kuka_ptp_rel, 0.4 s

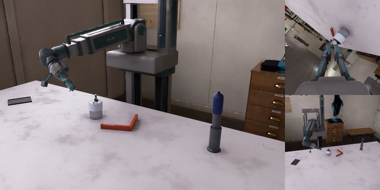R joints 18 79 37 37 61 -92 31, 583 35 130, 15 87 -47, -74 -21 -63, 8. Torso joints 605. Base. Camera 1387 972 515, -78 -53 -34, -56 83 0

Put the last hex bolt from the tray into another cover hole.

PTP_REL {A1 -2.75, A2 -3.16, A3 -1.1, A4 -1.1, A5 7.30, A6 -0.57, A7 12.07}
GRIP(0.0)
